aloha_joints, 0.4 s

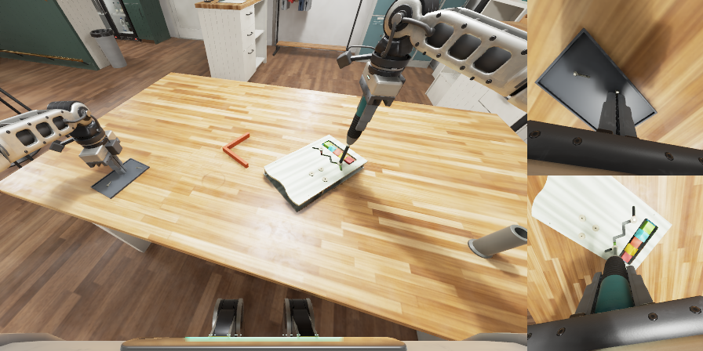R joints 89 41 -79 77 -93 101 -44, 529 -252 201, 0 0 -100, 99 -17 0, 34. L joints 72 50 -84 44 -93 76 94, 524 483 15, 0 0 -100, 99 16 0, 2. Torso joints 361. Base. Head 0 50. Camera 116 0 470, 64 0 -77, 0 -100 0
[1.256, 0.867, -1.467, 0.776, -1.618, 1.331, 1.637, 0.02, 1.559, 0.717, -1.372, 1.349, -1.625, 1.755, -0.773, 0.31, 0.361, 0.000, 0.000, 0.000, 0.000, 0.873]

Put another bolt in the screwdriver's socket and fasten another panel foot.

[1.245, 0.855, -1.464, 0.755, -1.616, 1.323, 1.627, 0.00, 1.541, 0.718, -1.377, 1.346, -1.629, 1.738, -0.777, 0.00, 0.365, 0.000, 0.000, 0.000, 0.001, 0.870]
